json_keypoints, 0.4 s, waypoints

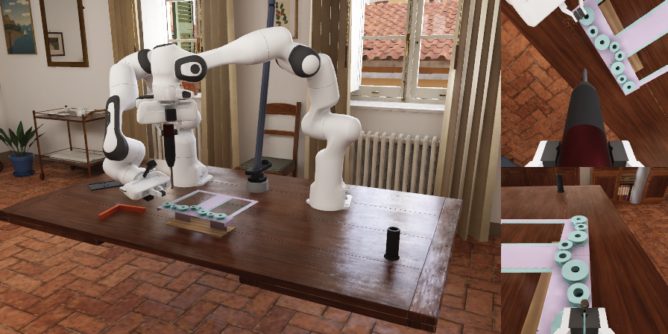R 528 -134 124, 6 96 -28, 100 -6 0, 2. L 589 -34 377, 0 0 -100, -79 62 0, 37. Camera 1797 916 669, -85 -45 -27, -46 89 -1
{"right": {"points": [520.7, -249.4, 157.6, 517.0, -133.7, 124.1, 538.7, -135.1, 124.1]}, "left": {"points": [588.5, -33.9, 497.2, 566.3, -16.1, 377.2, 611.2, -51.5, 377.3]}}

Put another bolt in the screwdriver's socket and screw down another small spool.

{"right": {"points": [570.5, -187.2, 171.3, 562.8, -70.5, 142.3, 582.8, -70.9, 142.3]}, "left": {"points": [587.3, -33.9, 497.2, 569.1, -19.2, 377.2, 606.4, -48.6, 377.3]}}
